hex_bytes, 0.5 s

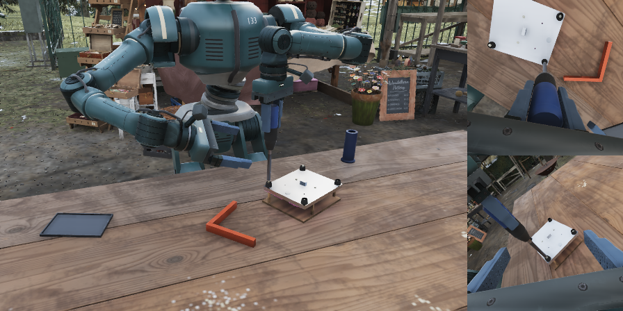R 15 348 835, 89 31 32, 22 32 -92, 110. L 98 329 930, 0 100 -1, -66 0 -75, 34. Base. Camera 557, 0 41 91, 100 0 0

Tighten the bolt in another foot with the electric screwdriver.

8008008008008008000068067EF81A800800800FFF800800800
